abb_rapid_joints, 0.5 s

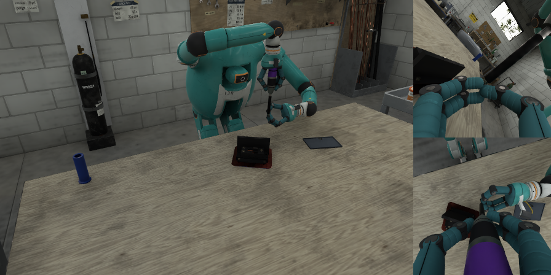R joints 124 44 -73 96 111 -93 3, 440 -1 270, -4 4 -100, 21 98 3, 20, tips 0 -20 145, 12 15 146, -12 20 145. L joints 43 43 -32 100 -46 49 -129, 435 -1 132, -4 -100 3, -68 5 73, 0, tips 0 5 129, 12 -6 131, -12 -4 130. Torso joints 421. Base. Camera 1411 -722 664, -81 35 -47, 41 91 -3
T_ROB_R: MoveAbsJ [123.5,44.2,-73.1,96.5,110.6,-93.2,2.9], vmax, fine, tool0;
T_ROB_R: g_MoveTo 20.0;
T_ROB_R: Set_thumb [0.0,-19.6,144.9];
T_ROB_R: Set_index [11.5,15.1,145.6];
T_ROB_R: Set_middle [-11.5,19.8,145.4];
T_ROB_L: MoveAbsJ [42.9,42.6,-32.3,100.2,-45.7,49.3,-128.9], vmax, fine, tool0;
T_ROB_L: g_MoveTo 0.0;
T_ROB_L: Set_thumb [0.0,5.1,129.2];
T_ROB_L: Set_index [11.5,-6.3,130.7];
T_ROB_L: Set_middle [-11.5,-3.9,130.2];
Set_torso [420.9];
Set_base [0.0,0.0,0.0];

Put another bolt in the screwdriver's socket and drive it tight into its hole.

T_ROB_R: MoveAbsJ [123.7,44.3,-73.3,96.5,110.7,-93.0,2.8], vmax, fine, tool0;
T_ROB_R: g_MoveTo 5.2;
T_ROB_R: Set_thumb [0.0,7.9,131.6];
T_ROB_R: Set_index [11.5,-2.8,136.8];
T_ROB_R: Set_middle [-11.5,-7.2,131.4];
T_ROB_L: MoveAbsJ [42.2,41.7,-32.3,98.5,-45.7,50.5,-130.6], vmax, fine, tool0;
T_ROB_L: Set_thumb [0.0,3.4,128.1];
T_ROB_L: Set_index [11.5,-3.6,129.6];
T_ROB_L: Set_middle [-11.5,-2.2,128.8];
